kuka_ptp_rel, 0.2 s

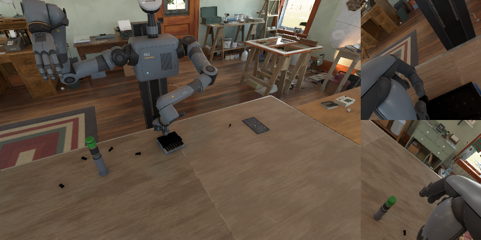R joints 4 75 55 120 88 -114 19, 375 -476 467, 0 0 -100, 100 0 0, 96, tips 17 -13 122, 29 106 123, 6 107 125, -18 107 121. L joints 70 16 -73 77 108 -86 -92, 431 -98 52, -1 1 -100, 95 30 -1, 0, tips 17 -33 108, 25 -55 109, 6 -45 63, -14 -43 56. Torso joints 621. Base. Camera 1181 -288 722, -74 30 -60, 38 92 -2

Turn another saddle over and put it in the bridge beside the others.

R: PTP_REL {A1 -0.03, A2 -0.08, A3 0.05, A4 -0.06, A5 -0.05, A6 -0.02, A7 -0.11}
L: PTP_REL {A1 -0.82, A2 -0.96, A3 -0.55, A4 -1.41, A5 -0.79, A6 0.65, A7 -0.92}
L: GRIP(0.2)
